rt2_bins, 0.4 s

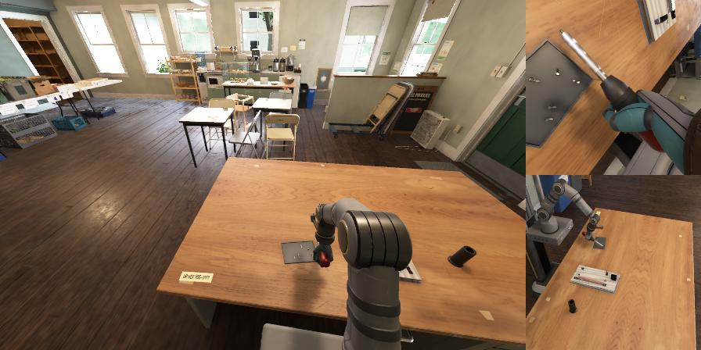R 378 26 71, -34 57 -75, -23 -82 -52, 0, tips 30 55 85, 16 30 60, 5 29 59. Base. Camera 26 170 733, 80 11 -59, 13 -99 0

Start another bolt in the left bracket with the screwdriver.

0 132 70 162 107 180 169 255 128 128 128 128 128 128 128 128 128 128 128 128
